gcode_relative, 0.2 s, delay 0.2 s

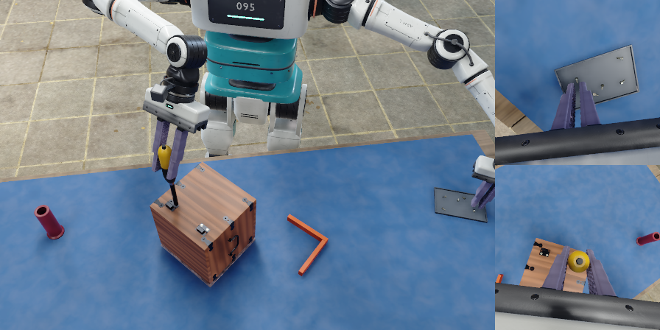R 623 -92 359, 43 -17 -89, -37 -93 0, 30. L 340 732 32, 0 0 -100, -22 -98 0, 9. Base. Camera 1166 181 1091, -62 -11 -78, -17 98 1

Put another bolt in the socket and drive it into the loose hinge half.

T1 G91 G1 X0.4 Y-0.5 Z-3.2 A0.0 B0.0 C0.0 S0.0
T2 G91 G1 X0.0 Y0.0 Z0.0 A0.0 B0.0 C0.0 S9.4
